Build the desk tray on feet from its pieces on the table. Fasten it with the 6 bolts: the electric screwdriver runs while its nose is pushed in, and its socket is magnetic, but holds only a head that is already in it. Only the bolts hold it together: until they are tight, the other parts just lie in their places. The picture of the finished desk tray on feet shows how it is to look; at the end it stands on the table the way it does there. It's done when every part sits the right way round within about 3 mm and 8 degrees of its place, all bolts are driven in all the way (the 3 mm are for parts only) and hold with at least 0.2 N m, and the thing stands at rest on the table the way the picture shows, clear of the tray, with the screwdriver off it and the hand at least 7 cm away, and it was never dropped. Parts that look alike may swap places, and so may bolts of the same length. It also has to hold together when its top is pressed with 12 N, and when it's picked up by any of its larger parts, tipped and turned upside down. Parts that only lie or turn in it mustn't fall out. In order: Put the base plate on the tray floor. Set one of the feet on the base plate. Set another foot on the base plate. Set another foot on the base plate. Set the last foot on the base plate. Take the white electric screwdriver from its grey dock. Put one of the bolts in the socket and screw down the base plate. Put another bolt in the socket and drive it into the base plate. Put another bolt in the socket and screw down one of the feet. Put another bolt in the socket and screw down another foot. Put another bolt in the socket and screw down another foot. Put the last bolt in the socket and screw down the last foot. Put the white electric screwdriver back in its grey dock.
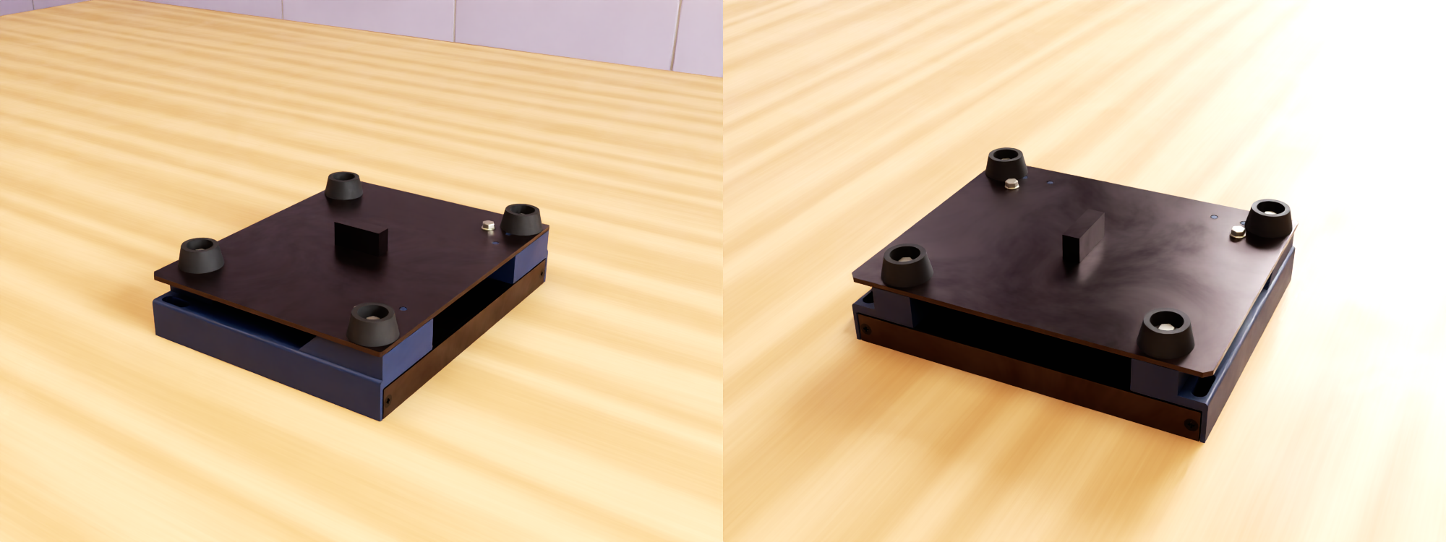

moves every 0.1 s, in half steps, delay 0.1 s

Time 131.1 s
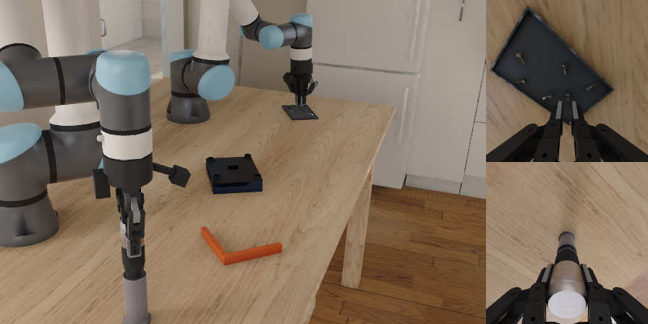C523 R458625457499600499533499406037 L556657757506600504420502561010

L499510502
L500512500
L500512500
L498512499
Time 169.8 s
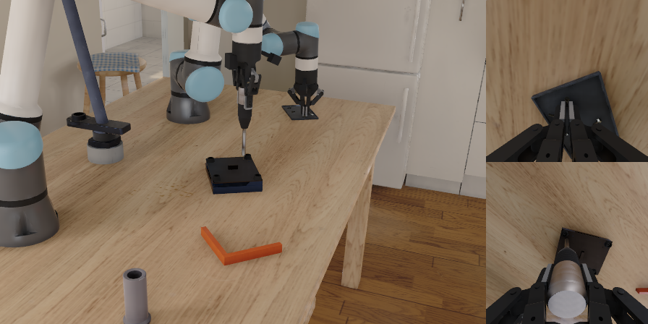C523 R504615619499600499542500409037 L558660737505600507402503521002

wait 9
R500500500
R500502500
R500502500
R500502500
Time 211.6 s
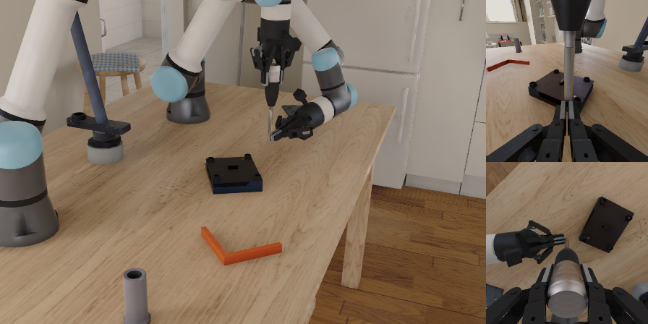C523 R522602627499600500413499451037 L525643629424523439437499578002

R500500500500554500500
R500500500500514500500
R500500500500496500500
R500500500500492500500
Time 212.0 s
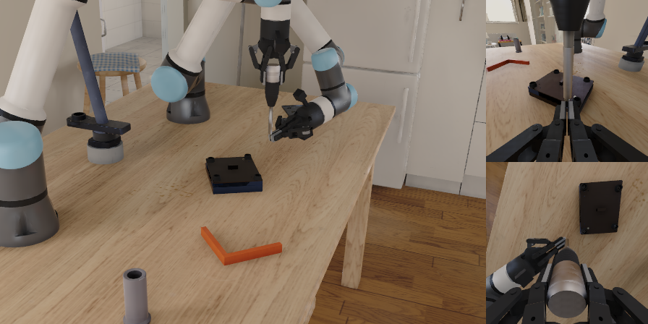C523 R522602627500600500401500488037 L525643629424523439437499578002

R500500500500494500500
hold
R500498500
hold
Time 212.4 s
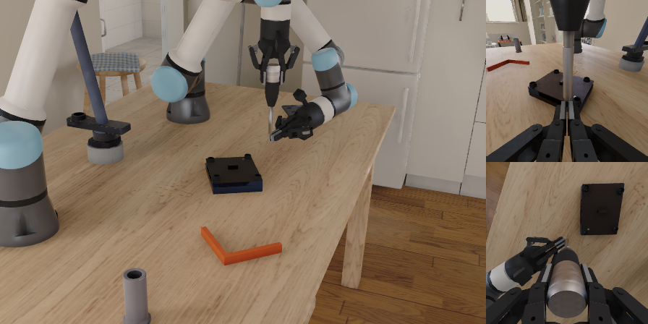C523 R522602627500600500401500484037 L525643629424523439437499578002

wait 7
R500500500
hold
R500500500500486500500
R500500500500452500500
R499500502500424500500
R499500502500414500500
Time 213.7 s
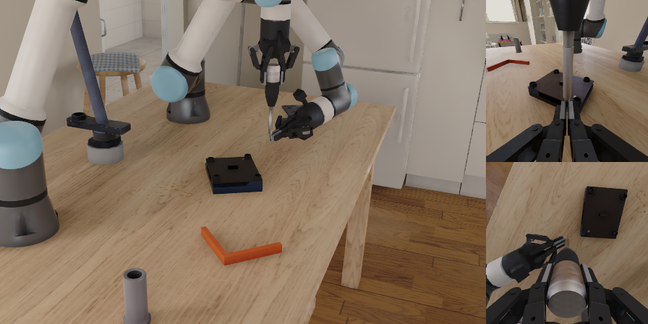C523 R522602627499600500405500468037 L525643629424523439437499578002

R500502500500430500500
hold
R500500500500496500500 L500500500
R500498500500506500500
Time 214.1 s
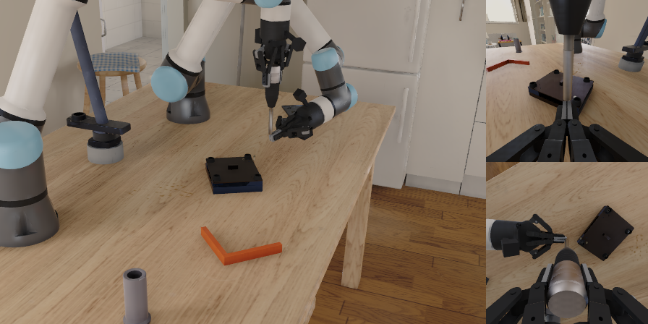C523 R522603627499600500430499428037 L525642629424523439437499578000

R500498500500498500500 L500500500
hold
hold
hold
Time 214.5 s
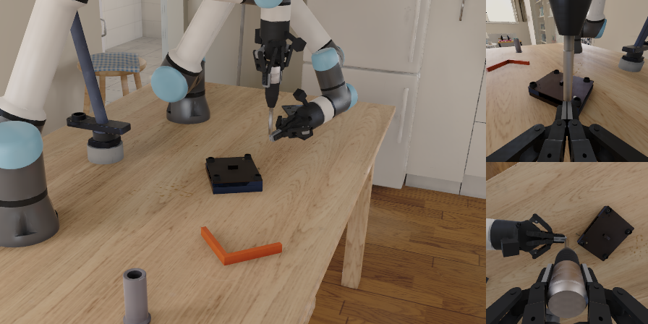C523 R522603627499600500431499428037 L525642629424523439437499578000

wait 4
L500500500500500500514
hold
hold
hold
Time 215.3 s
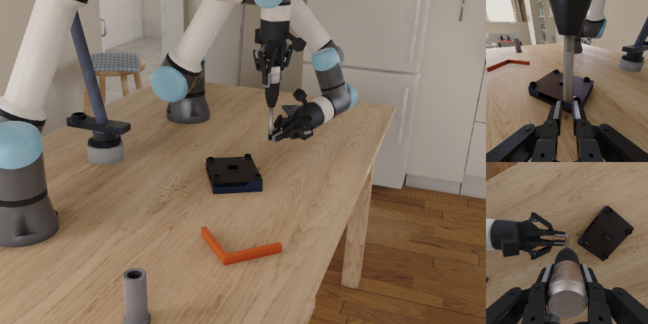C523 R522603627499600500430499428037 L525642629424523439437499578014

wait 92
R498496499 L502500501
R495492496 L506498505498500499500
R494488489 L511496509497504495500
R493484475 L512494511491510486500
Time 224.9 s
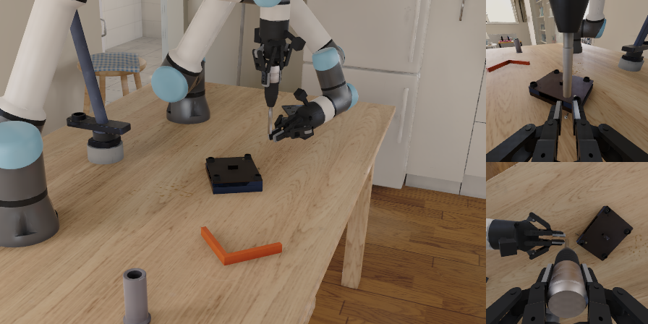C523 R521602627499600500431499428037 L526642630424523439437500578014

R493480459 L512496511484518476500
R496478446 L506500505475528462500
R498478435 L497502500466538454500
R504480429 L491502495461546450500
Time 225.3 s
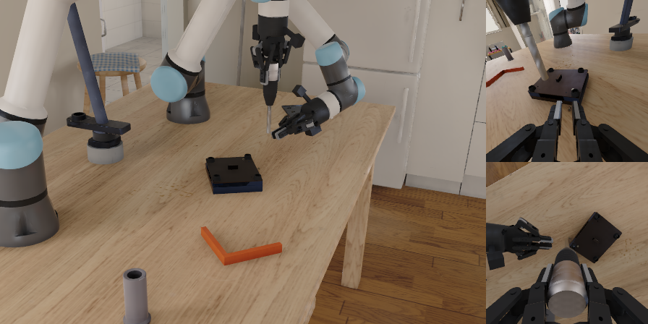C523 R520598617500600500431500428037 L527642632421532448454525585014

R508482427 L488504492461550447500
R509484429 L489504491460550449500
R509486429 L489504491458552450500
R508486430 L488506492459554453500
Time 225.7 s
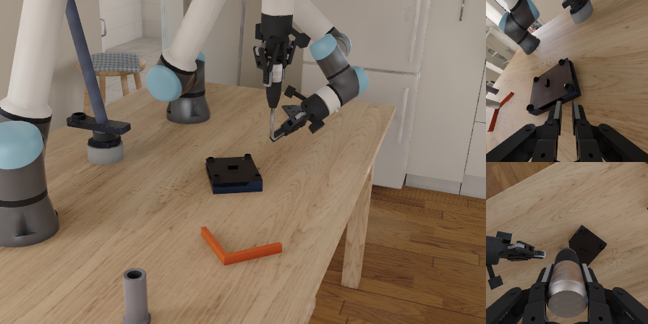C523 R521595601499600500431500428037 L525643630420549466504561579014

R506488439 L488506492460556454500
R502490452 L489506491462560456500
R502490467 L489504491463560457500
R502494483 L488504489463562460500
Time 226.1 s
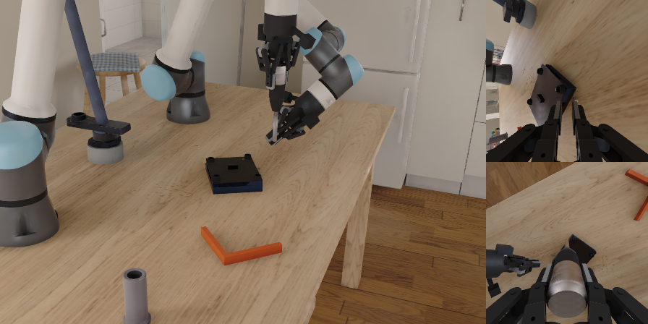C523 R522593588499600500431500428037 L523644628428567482555571544014

L488504489465562461500
L489506491468564461500
L489504491469564462500
L489504491472566465500
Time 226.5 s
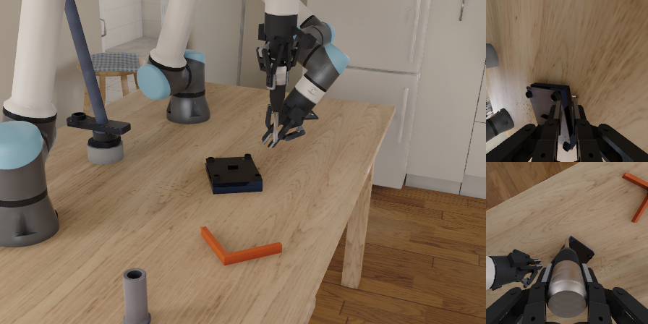C523 R523592587499600500430499428037 L521645626444583493583555492014

L491504489475566465500
L491504489475568465500
L491504489476568466500
L489502488481568467500
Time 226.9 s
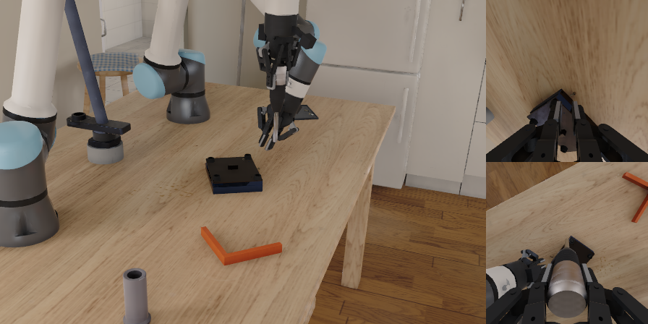C523 R523592587499600500431499428037 L519646624465594499575528440014

L488502489484564467500
L491502489487558470500
L492502491490548475500
L494500495493534483500
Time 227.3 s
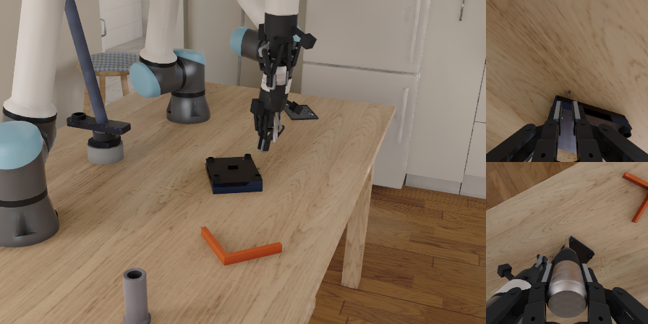C523 R523592587499600500430499428037 L517647621487599500543505410014

L496502499496520489500
hold
hold
L500500500500500500500
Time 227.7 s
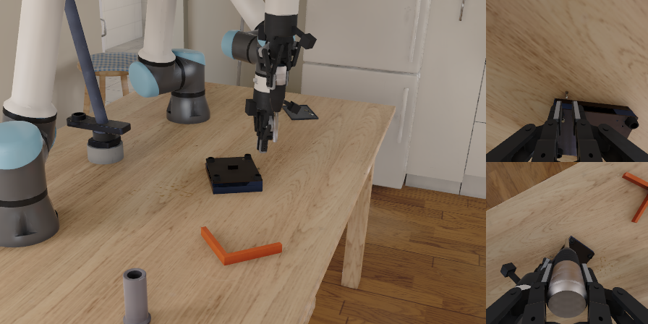C523 R523592587499600500430499428037 L516647621494600499531501405014

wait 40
L500510500500502500500
L498524499500506500500
L498530499500506500500
L498528499500506500500
L497526500500506500500
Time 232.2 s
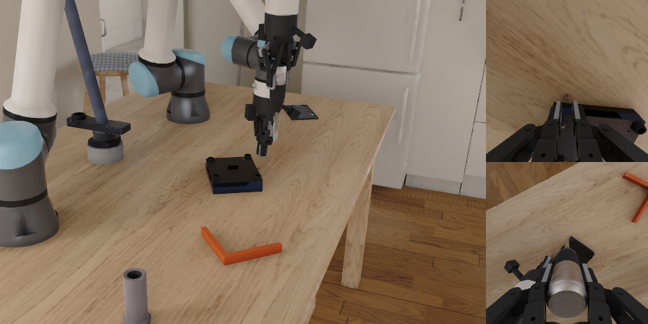C523 R523592587499600500430499428037 L516651621494600499528501404014

L497526500500506500500
L500524500
L500522500
L500520500
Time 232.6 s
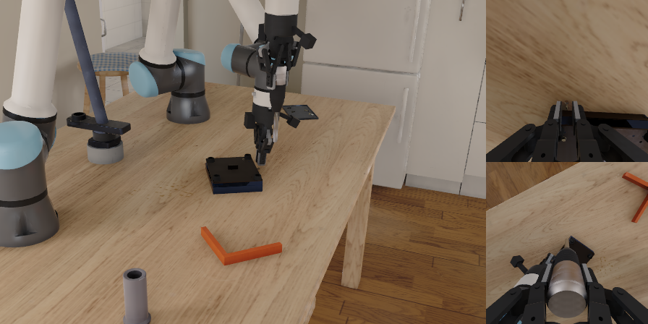C523 R523592587499600500430499428037 L516657621493600499524501403014

L500518500
L500510500
L500504500500500500493
hold
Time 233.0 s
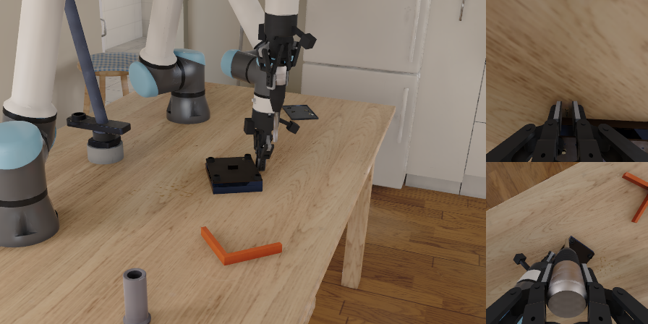C523 R523592587499600500430499428037 L516660621493600499524501403014

hold
hold
L500500500500500500497
hold
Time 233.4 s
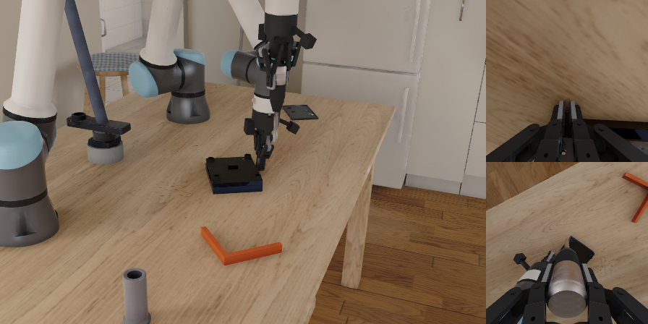C523 R523592587499600500430499428037 L516660621493600499524501403007

hold
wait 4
L504500501
L510500504
L516500503
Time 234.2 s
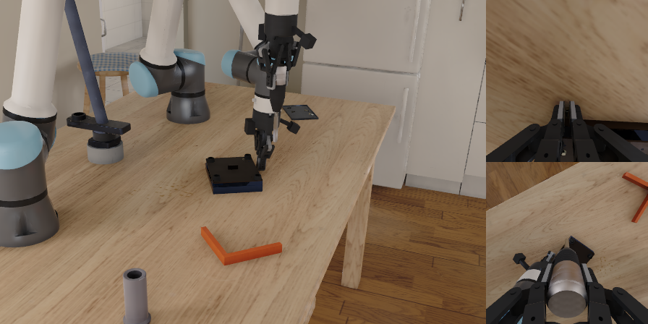C523 R523592587499600500430499428037 L516660621493600499524501403006

L519500503
L517500505
L514500505
L511500502
